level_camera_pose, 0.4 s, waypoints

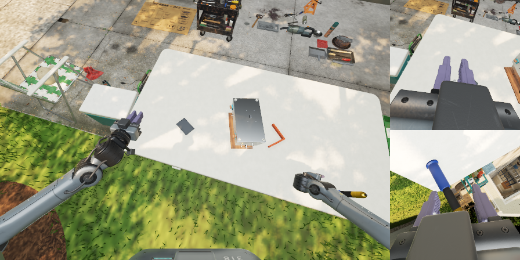R 661 838 27, 81 58 3, 22 -36 91, 60. L -247 571 291, 17 42 89, 98 0 -18, 18. Base. Head 0 69. Camera 1758, 0 93 36, 100 0 0
R665710257581558503522464591060 L438643323517542589598500482018 B500500500 E500500

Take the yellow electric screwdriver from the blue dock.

R687713246581553476529500596060
